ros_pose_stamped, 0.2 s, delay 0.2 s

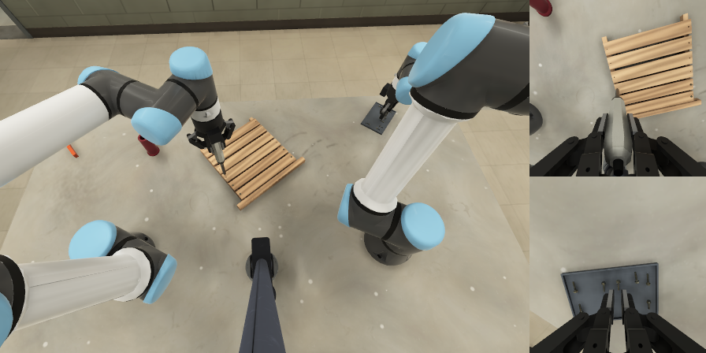R 565 -530 46, 0 0 -100, -69 72 0, 10. L 323 118 230, 0 0 -100, 38 -93 0, 27. Camera -97 -3 844, 45 -2 -89, -5 -100 0
right_pose: {position: {x: 0.5648, y: -0.5298, z: 0.0459}, orientation: {x: -0.374, y: 0.927, z: -0.001, w: 0.001}}
right_gripper: {position: 0.0100}
left_pose: {position: {x: 0.3230, y: 0.1177, z: 0.2297}, orientation: {x: 0.981, y: 0.192, z: 0.000, w: 0.002}}
left_gripper: {position: 0.0266}

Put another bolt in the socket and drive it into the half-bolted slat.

right_pose: {position: {x: 0.5647, y: -0.5283, z: 0.0358}, orientation: {x: -0.378, y: 0.926, z: -0.001, w: 0.001}}
left_pose: {position: {x: 0.3200, y: 0.1158, z: 0.2275}, orientation: {x: 0.981, y: 0.192, z: 0.000, w: 0.002}}
left_gripper: {position: 0.0168}
